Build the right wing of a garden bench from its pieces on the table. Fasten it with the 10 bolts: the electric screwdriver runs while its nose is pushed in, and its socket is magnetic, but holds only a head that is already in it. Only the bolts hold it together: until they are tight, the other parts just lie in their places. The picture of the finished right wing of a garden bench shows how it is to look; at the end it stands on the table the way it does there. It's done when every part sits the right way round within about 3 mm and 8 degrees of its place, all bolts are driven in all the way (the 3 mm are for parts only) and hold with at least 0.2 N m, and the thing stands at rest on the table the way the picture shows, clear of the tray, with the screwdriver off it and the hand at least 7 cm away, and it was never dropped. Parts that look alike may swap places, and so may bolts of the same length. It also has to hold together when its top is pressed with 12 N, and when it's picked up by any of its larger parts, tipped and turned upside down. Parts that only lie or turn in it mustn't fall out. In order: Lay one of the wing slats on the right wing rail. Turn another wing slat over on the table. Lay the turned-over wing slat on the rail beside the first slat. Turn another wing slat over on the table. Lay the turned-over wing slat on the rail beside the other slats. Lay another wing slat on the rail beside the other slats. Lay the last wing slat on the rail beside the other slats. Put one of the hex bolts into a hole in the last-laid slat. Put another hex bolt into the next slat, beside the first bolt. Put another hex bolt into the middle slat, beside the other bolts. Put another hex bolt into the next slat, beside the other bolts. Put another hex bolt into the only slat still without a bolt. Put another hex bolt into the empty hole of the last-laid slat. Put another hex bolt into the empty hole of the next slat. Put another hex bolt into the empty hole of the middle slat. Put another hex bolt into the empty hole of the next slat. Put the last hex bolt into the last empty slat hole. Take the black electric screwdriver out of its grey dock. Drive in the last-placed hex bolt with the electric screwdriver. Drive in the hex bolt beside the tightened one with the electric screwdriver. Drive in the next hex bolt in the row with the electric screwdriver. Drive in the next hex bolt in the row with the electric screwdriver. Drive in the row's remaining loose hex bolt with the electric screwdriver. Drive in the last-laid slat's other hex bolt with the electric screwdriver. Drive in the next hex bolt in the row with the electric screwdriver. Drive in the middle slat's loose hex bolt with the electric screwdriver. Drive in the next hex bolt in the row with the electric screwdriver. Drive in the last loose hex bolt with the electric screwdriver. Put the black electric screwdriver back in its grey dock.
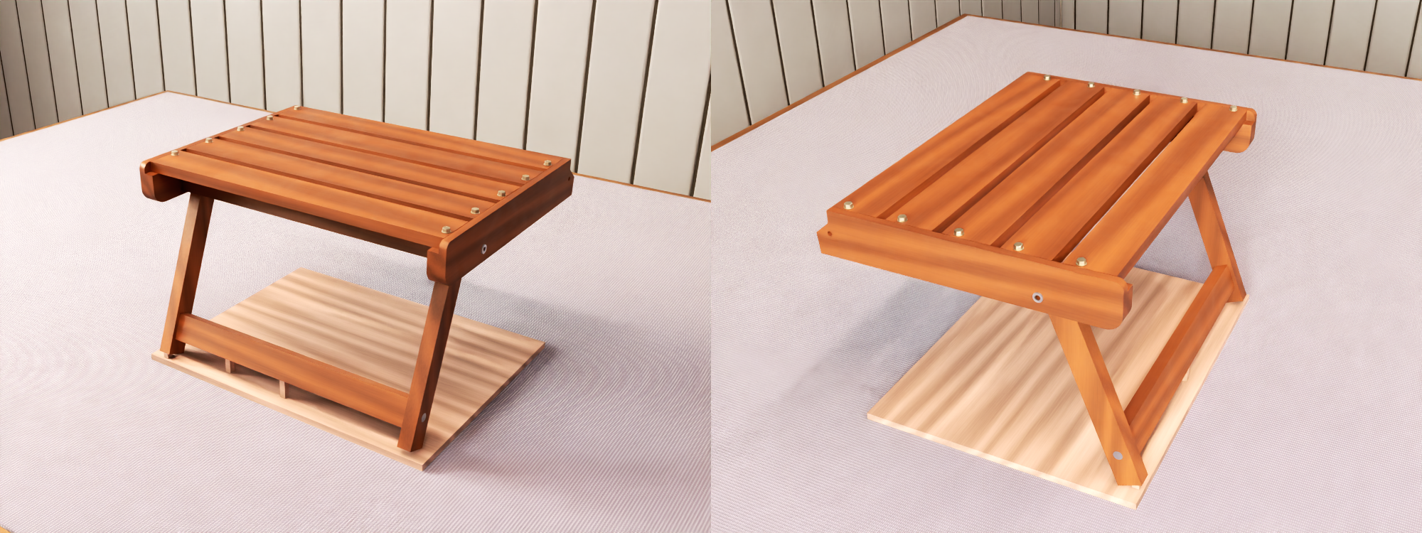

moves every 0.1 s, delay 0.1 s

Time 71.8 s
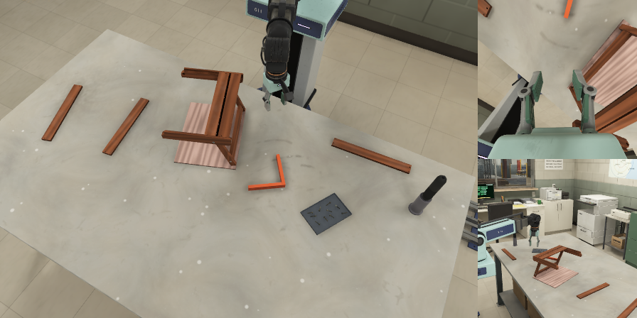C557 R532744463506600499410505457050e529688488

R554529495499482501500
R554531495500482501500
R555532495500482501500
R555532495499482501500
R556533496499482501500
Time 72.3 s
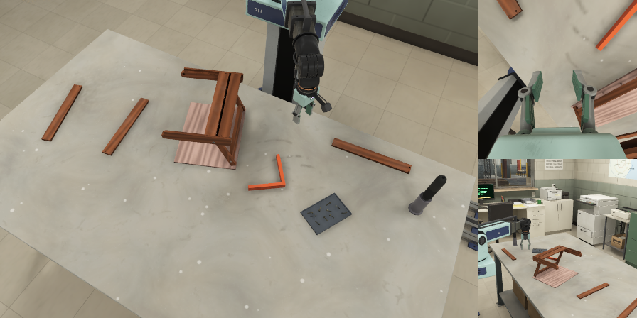C557 R557758461504600500425502434050e550698486

R556533496500482501500
R556533495500483501500
R554533494500483501500
R551533494500484501500
R543532495500486501500
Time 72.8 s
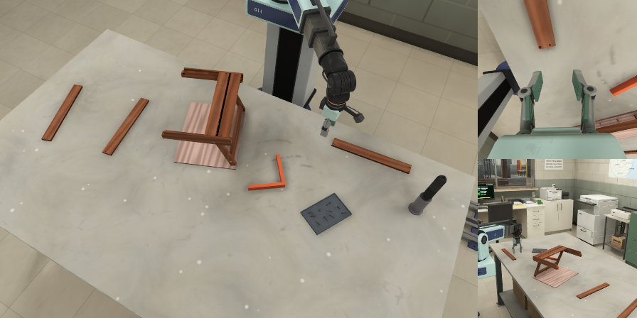C557 R582773459501600500446500416050e573711483

R533530496500489501500
R520525498500493500500
R509520500
R503513500
hold
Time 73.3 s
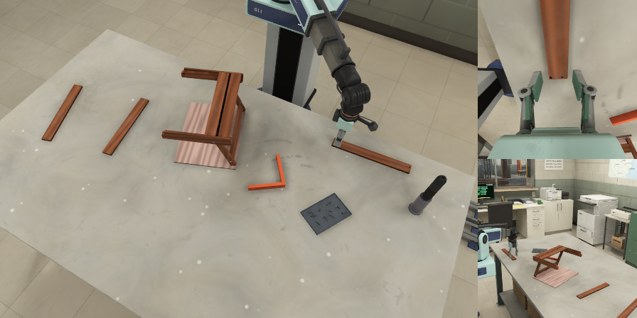C557 R593785458500600500457500410050e585722480

R500502500500500500500
hold
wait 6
R500503500
R500508500
R500511500
